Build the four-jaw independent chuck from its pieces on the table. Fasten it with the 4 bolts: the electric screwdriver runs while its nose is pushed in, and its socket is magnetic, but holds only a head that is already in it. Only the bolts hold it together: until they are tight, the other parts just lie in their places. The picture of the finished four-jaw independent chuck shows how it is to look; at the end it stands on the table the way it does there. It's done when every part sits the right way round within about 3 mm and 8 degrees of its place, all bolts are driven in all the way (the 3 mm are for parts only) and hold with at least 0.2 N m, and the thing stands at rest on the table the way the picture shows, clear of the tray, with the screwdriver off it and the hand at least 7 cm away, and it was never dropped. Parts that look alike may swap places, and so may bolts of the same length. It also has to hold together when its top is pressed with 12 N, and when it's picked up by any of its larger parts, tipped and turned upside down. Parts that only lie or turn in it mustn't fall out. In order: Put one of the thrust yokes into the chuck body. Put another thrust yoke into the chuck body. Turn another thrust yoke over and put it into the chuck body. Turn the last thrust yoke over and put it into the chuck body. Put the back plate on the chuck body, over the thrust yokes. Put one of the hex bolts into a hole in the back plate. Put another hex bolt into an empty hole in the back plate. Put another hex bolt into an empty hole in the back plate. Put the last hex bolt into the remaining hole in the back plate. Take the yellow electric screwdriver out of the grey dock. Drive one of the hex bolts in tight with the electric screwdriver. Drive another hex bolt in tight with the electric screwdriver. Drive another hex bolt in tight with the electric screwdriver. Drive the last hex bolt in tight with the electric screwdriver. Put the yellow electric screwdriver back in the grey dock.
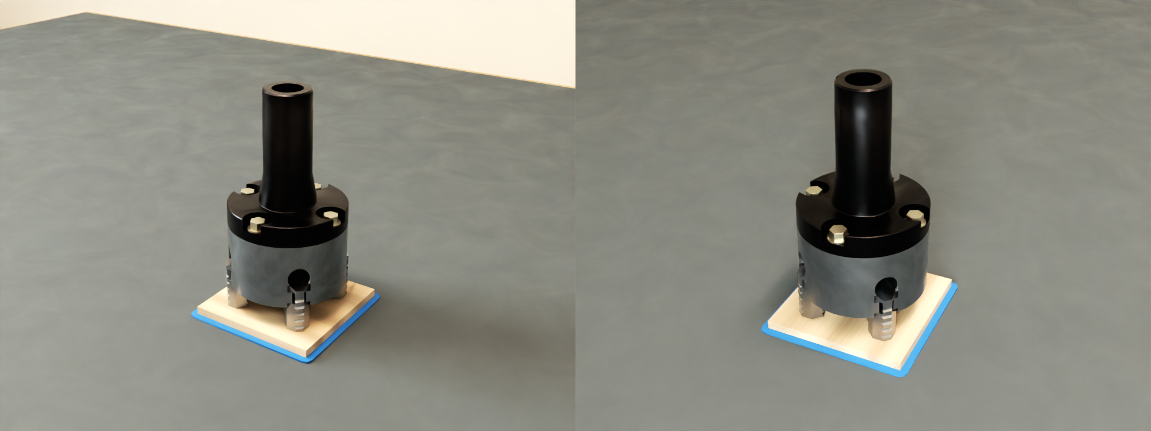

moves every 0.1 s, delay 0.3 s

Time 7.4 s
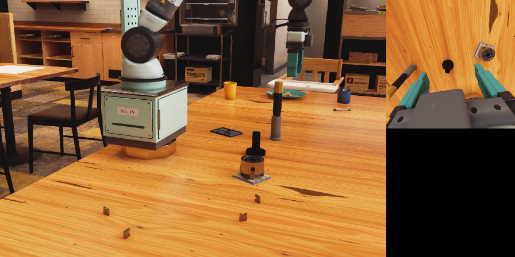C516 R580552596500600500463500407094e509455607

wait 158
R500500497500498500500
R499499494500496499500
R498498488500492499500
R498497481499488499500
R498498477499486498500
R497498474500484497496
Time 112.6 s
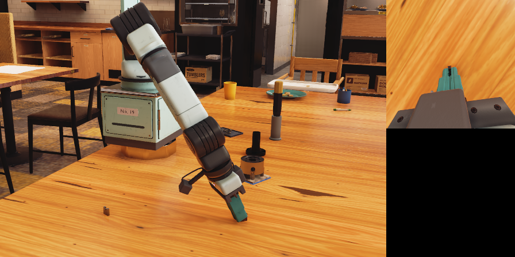C516 R530623490540590515537500407004e465514524

R518476523496500510500
R521475529495500513500
R522475533495500515500
R523478536494500516500
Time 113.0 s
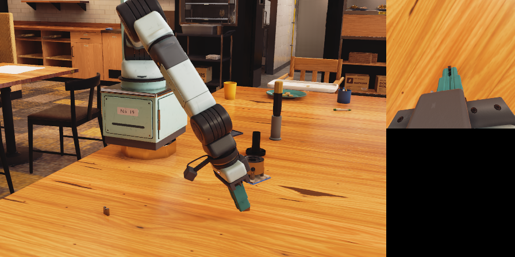C516 R534616496533594513536500407004e475500529

R524481538494500517500
R523485540494500518500
R521488541494500518500
R518492542493500517500
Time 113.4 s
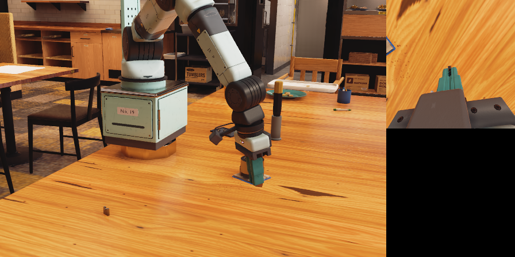C516 R544606511511599504536499407004e498485545

R517495544493499517500
R514498543494500518500
R514499544494500518500
R512499544493500518500
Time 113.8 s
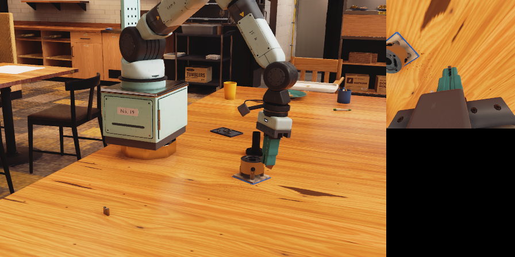C516 R552601529486599494536500407004e519482566

R509500544493500518500
R507502545493500518500
R505505541494500517500
R503509542494500518500
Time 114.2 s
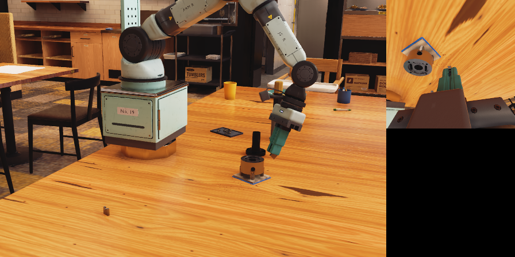C516 R558600549460590484536500407004e533488584

R502513542493500518500
R500517541493500517500
R499520538494500517500
R497524537494500517500
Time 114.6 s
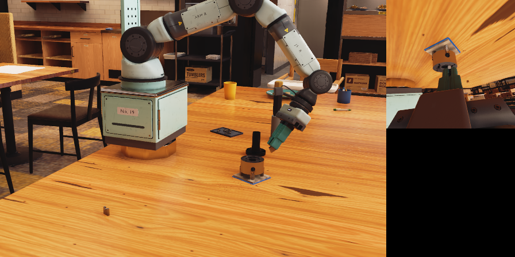C516 R559603567438574476536500407004e544502599

R495526535494500516500
R495525528496500512500
R497521517497500508500
R498515510498500505500
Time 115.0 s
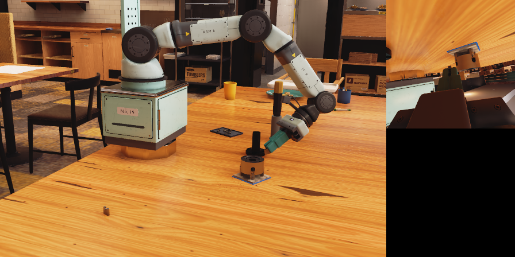C516 R559612584421553469537500407004e549525611

R499509504
R500505501
hold
hold
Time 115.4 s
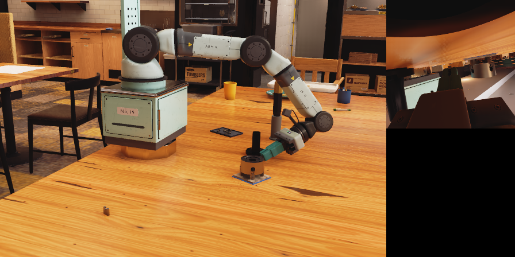C516 R557620591416542467537500407004e549537614

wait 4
R500501499
R499502499
R499503500
hold
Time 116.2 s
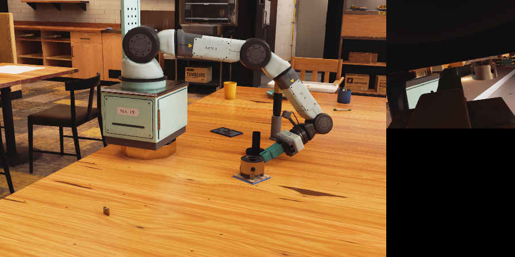C516 R557621591416543467537500407004e549538614

R500502500
hold
R500502500
R500500500
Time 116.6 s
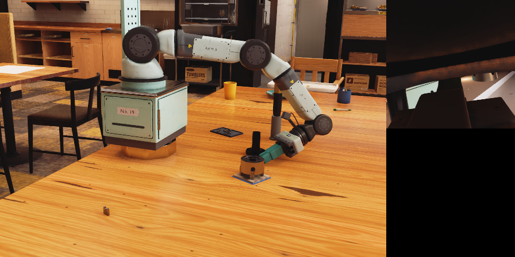C516 R557622591416543467537500407004e549539614

hold
hold
hold
hold
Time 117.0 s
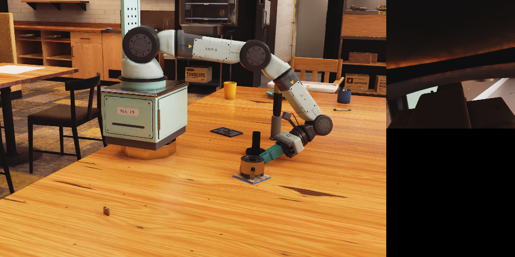C516 R557622591416543467537500407004e549539614

hold
R500500500500500500516
hold
hold
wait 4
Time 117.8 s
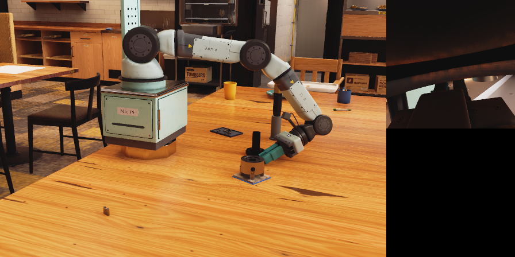C516 R557622591416543467537500407020e549539614

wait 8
R500500500501500499500
R499500500501500497500
R499500499503500493500
R499499500504500489500
R499499500505500486500
R499500500506500484500
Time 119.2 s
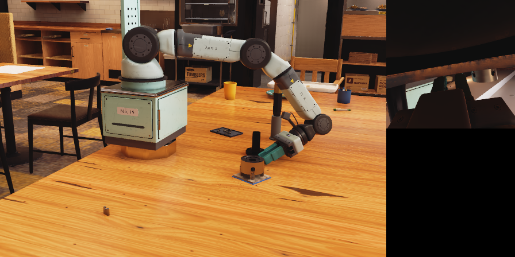C516 R557622591417546467537500407020e550534613

R499501499507500483500
R499501499507500482500
R500501500507500482500
R500501500507500482500
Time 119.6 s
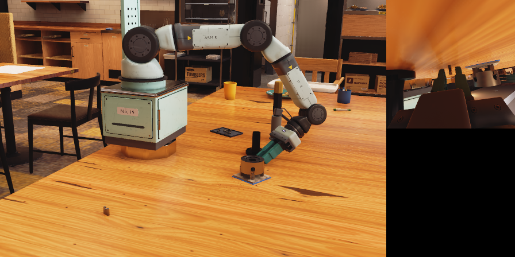C516 R556622591432568473537500407020e548516610

R499501499507501483500
R499501499507501483500
R499501499507500482500
R499501500507500482500
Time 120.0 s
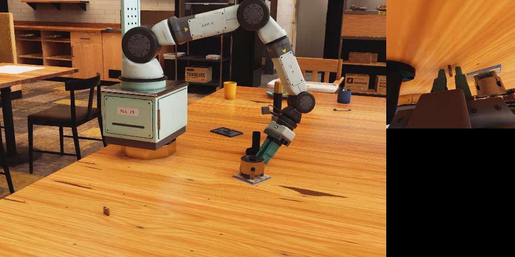C516 R556623591450584480537500407020e544501605

R499501500507500483500
R499501499506500483500
R499501499506500482500
R499501500507500482500
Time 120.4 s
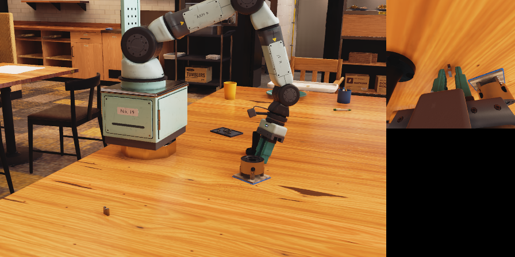C516 R555623590474596490536500407020e539491599

R499501500507500482500
R499501499507500482500
R498500499507500482500
R499499500507500483500
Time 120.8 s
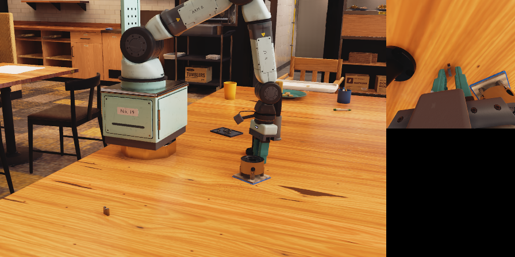C516 R555624590500600500536500407020e534486591

R500498500506500484500
R499499499506500486500
R499499500505500489500
R500499500503500493500
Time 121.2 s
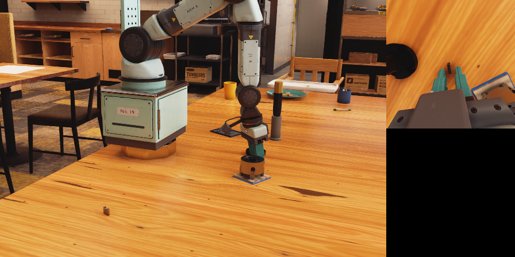C516 R554624590526596510536500407020e530486579

R500500500501500496500
R500500500
R499500500500500500500
hold
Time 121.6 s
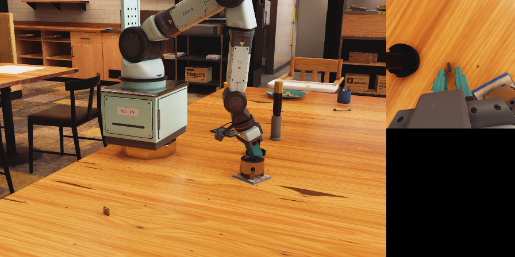C516 R554623590539591515537500407020e528489572

R500500500
hold
hold
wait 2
R500502500
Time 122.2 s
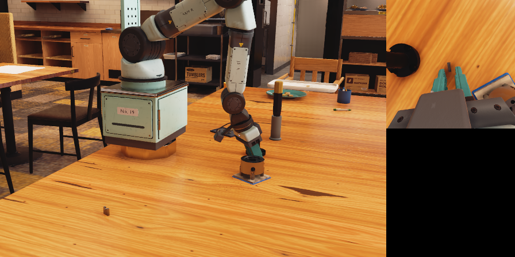C516 R554623590540591515537500407020e528489572

R500503500
R500502500
R500502500
hold
R500501499
R500501499
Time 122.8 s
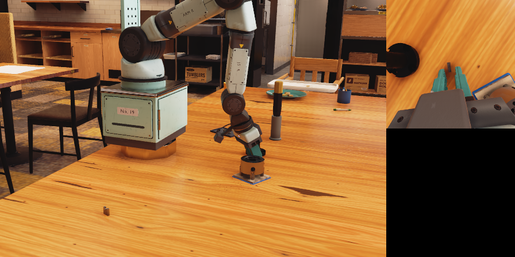C516 R554624590540591515536500407020e528490572

R500502500
R500500500
hold
hold
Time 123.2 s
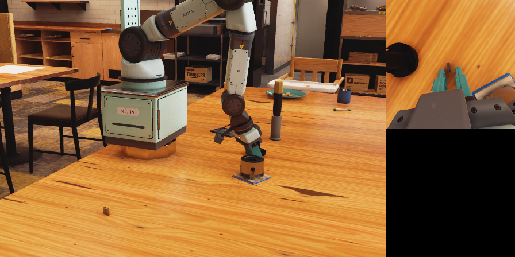C516 R554625589540591515536500407020e529490572

hold
hold
hold
hold
hold
R500500500500500500480
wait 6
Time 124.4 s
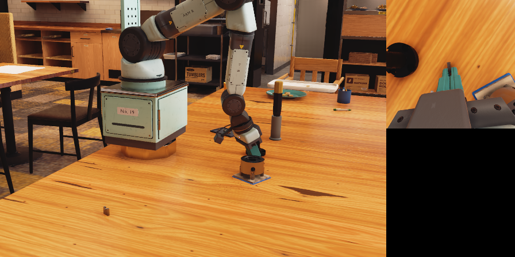C516 R554625590540591515537500407005e529490572

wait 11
R500499500
R500497500
R500493500500500501500
R500489499499501503500
R499487498498502507500
R498485496496503511500
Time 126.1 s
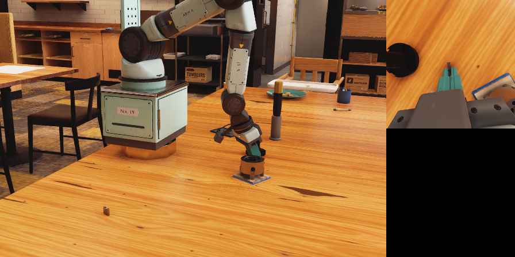C516 R554623589539591515537500407004e528488572

R498485494495504514500
R497486494495504516500
R496487494495505517500
R496489493495505517500
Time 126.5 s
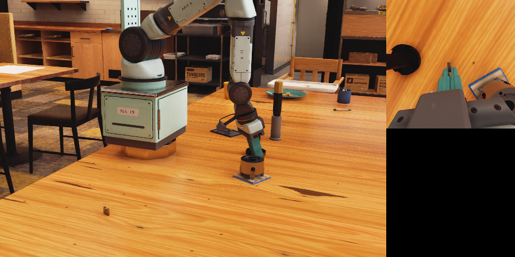C516 R553617588526596509532500405004e526480579

R497490493495505518500
R497490494495505518500
R496490494496504518500
R496491493496504518500
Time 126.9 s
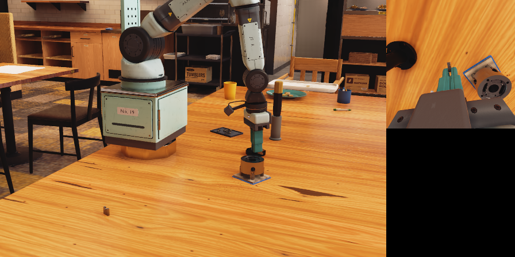C516 R552612585500600500525500403004e526475587

R496492492496505518500
R496492492497505518500
R497492493498505518500
R497493493498505518500
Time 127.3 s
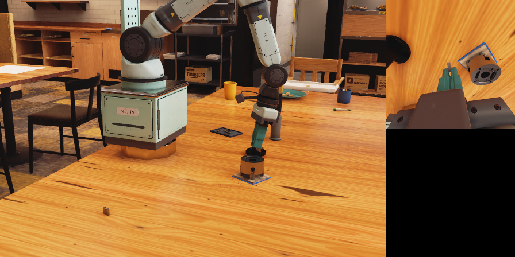C516 R550608582473596495518500402004e529478591

R496493493498505518500
R495493493498505518500
R495494493498505518500
R496495493499505518500
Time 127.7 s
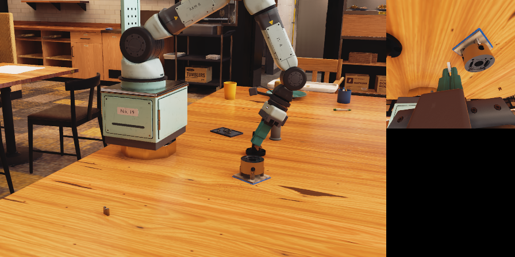C516 R549604579448586495510501401004e535486591

R496495493499505519500
R496496493500504519500
R496497494500504518500
R496499494500505516500
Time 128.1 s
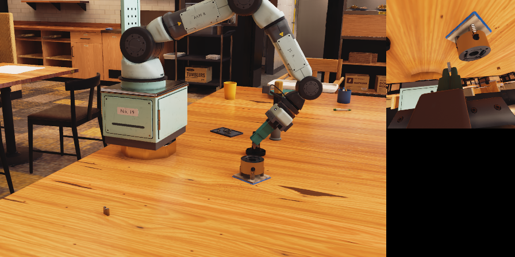C516 R547601576427568498502500400004e540498590

R497502495500504514500
R498505496501502511500
R499507497501501507500
R499506498500501503500
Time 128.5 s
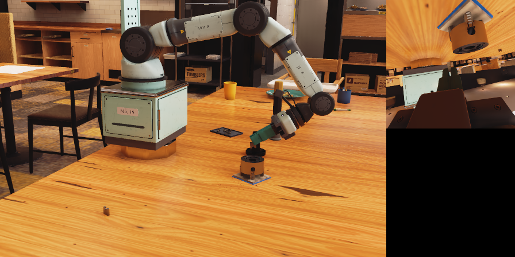C516 R545601573412548504496500400004e544513588

R500504499
R500502500
hold
hold
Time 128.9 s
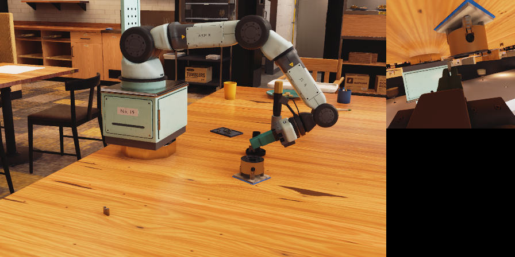C516 R545603572409542505494500400004e545519588

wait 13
R500501498498500500500
R500502495495500500500
R500503493491500501500
R500504491489500501500
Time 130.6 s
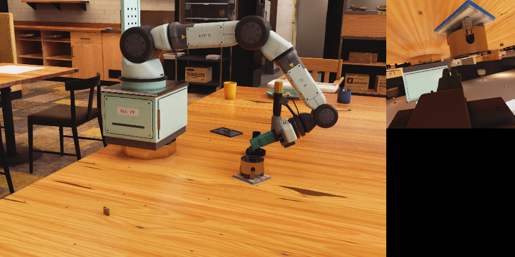C516 R545603572410542505495500400004e545520588

R499504491490500501500
R499503493492500500500
R499502497496499500500
R500502498
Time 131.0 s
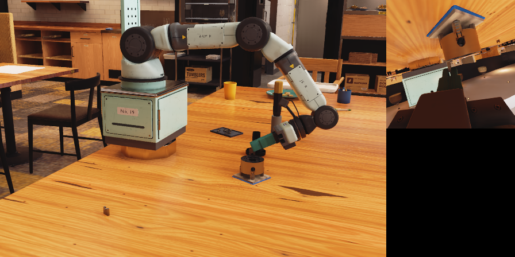C516 R545605569409542499494486401004e546522589

R500502499
R500502500
hold
R500501501
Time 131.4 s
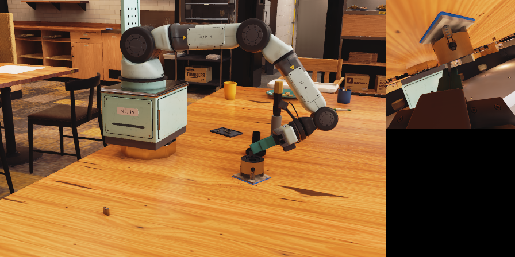C516 R545606567409542496495481402004e546522590

R500501502
hold
R500501501
R500500501
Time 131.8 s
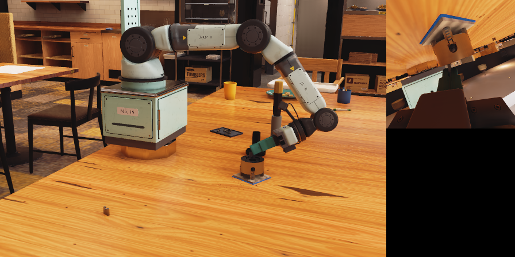C516 R545606568409541496495481402004e546523590

R500500500505501500500
R500500499510501499500
R500501497512500499500
R500501497512500499500
R500500498508500499500
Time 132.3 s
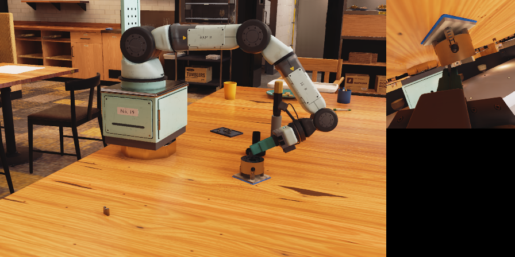C516 R545607568409542499495486401004e546523588

R500499499503500500500
hold
hold
hold
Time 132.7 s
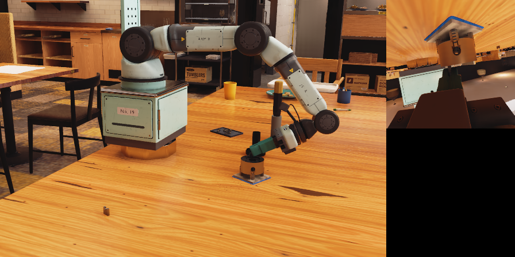C516 R545607567410543505495500400004e545524585

R500501500
R500502500
R500502500
R500503500
R500504500500500499514
R500505500500500499513
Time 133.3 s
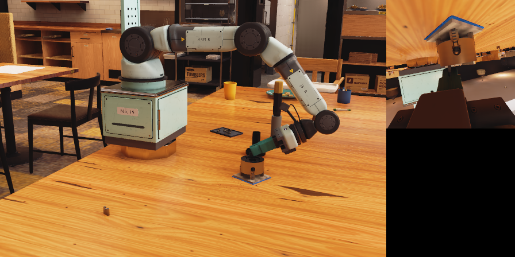C516 R545607567409542505495500400004e545524585

hold
R499502500
R500499500
R500494500
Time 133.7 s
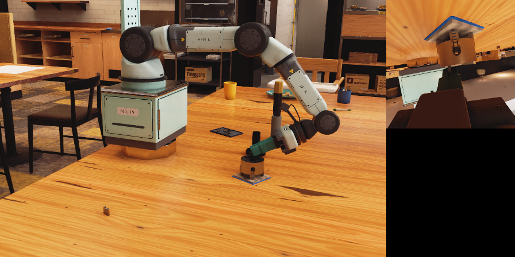C516 R545608567409542505495500400017e545525585

R500491501
R500494505
R500498509
R500503507
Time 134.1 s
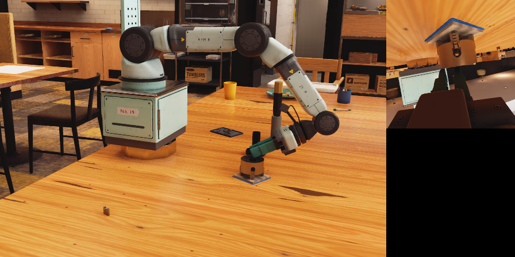C516 R545606567410543505495500400017e545523585

R500506502
R500507500
R500506500
hold
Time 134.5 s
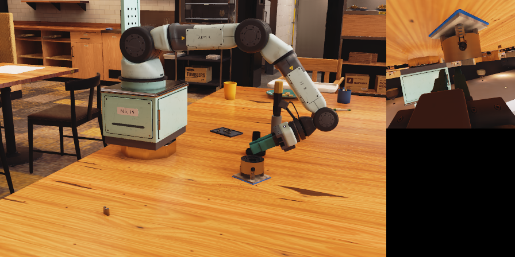C516 R545606569410543505495500400017e545523586

R500501500
R500498500
R501495500500500500505
R503491498
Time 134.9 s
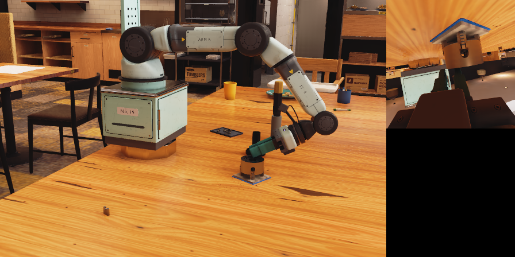C516 R545608569410543505495500400017e545524586

R505487496500500500513
R507484494
R508484494500500500504
R507488496
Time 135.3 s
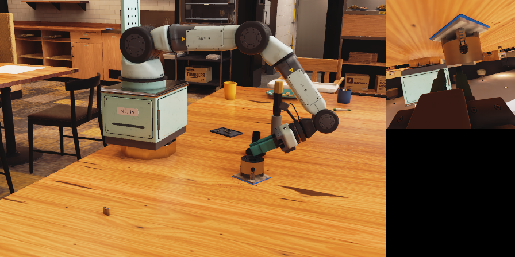C516 R546605569410543505495500400030e545522586

R504493497
R502497498
hold
hold
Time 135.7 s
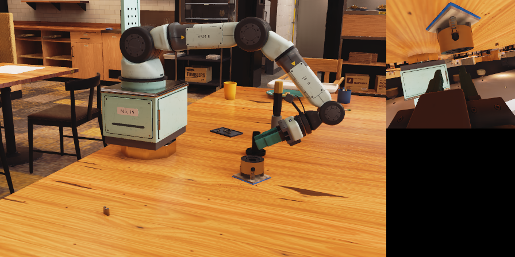C516 R549600567410543505495500400034e545520585

hold
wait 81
R498499499
R494498496500500498500
R487497491500500495500
